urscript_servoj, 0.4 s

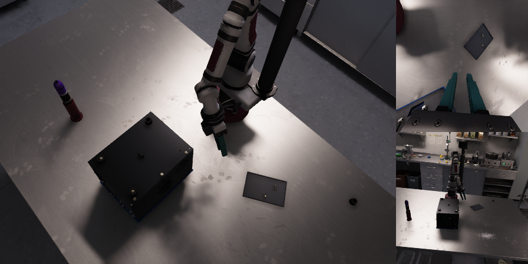R joints -17 5 141 32 40 -9, 227 164 147, 0 39 -92, 33 87 37, 22. Camera 618 413 1078, -35 -33 -88, -73 68 4
servoj([-0.2890, 0.0852, 2.4628, 0.5560, 0.6945, -0.1630])
rq_move(184)

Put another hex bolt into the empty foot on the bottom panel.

servoj([-0.7171, 0.2801, 2.3479, 0.3952, 0.4482, 0.0029])
